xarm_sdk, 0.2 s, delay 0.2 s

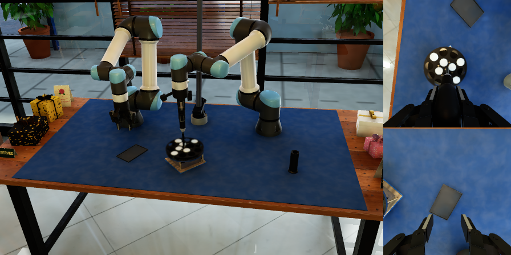R 434 -305 950, 1 0 -100, 0 -100 0, 52. L 436 -1 1034, -4 -1 -100, -97 -26 4, 34. Camera 2000 385 1867, -85 -19 -49, -19 98 -4
right.set_servo_cartesian([433.5, -305.4, 950.2, 179.9, -0.3, 0.0])
right.set_gripper_position(520)
left.set_servo_cartesian([435.6, -1.3, 1033.9, 177.5, -0.1, -75.1])
left.set_gripper_position(341)

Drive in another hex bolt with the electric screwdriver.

left.set_servo_cartesian([437.1, -0.6, 1030.1, 179.1, -0.6, -75.1])
left.set_gripper_position(244)
